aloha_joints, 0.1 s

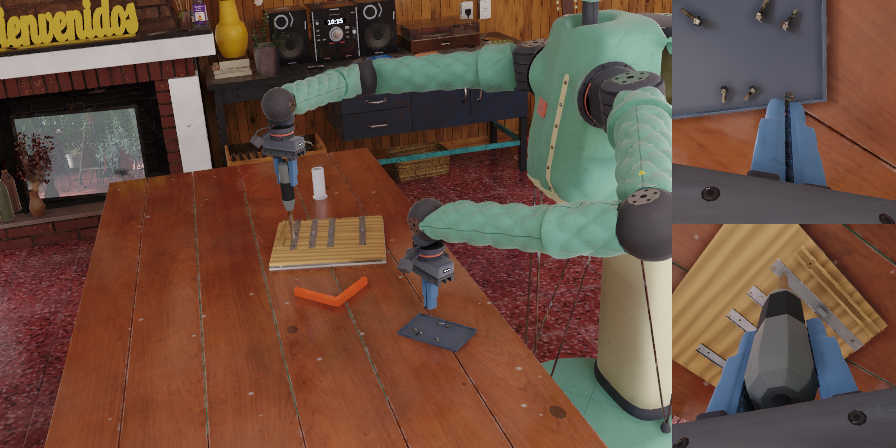R joints 83 42 -80 98 85 -96 11, 816 -189 974, 0 0 -100, 71 -71 0, 34. L joints 80 66 -99 128 -104 75 86, 574 294 812, 0 -6 -100, 38 -92 5, 2. Torso joints 638. Camera 1000 1741 1659, -14 -91 -39, -98 19 -8
[1.398, 1.159, -1.735, 2.233, -1.809, 1.310, 1.493, 0.02, 1.446, 0.736, -1.394, 1.717, 1.486, -1.669, 0.183, 0.31, 0.638]

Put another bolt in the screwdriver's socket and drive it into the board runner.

[1.421, 1.196, -1.754, 2.227, -1.686, 1.170, 1.167, 0.00, 1.449, 0.730, -1.394, 1.728, 1.489, -1.672, 0.201, 0.00, 0.646]
